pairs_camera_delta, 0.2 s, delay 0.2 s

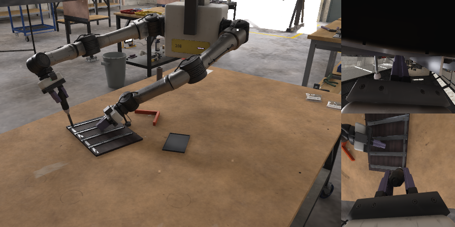R -477 -68 1368, 47 84 25, -62 52 -59, 27. L -321 59 1431, -75 66 -5, 40 39 -83, 0. Base. Camera 705, 2 -90 -43

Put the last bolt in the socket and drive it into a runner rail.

R: position x=+2 y=+0 z=+3 rotation rx=+0.3 ry=-0.2 rz=+0.2 grip=-27 | L: position x=+4 y=+13 z=+11 rotation rx=+0.6 ry=+0.4 rz=-1.1 | base forward=+0 left=+0 turn_left=+0.0
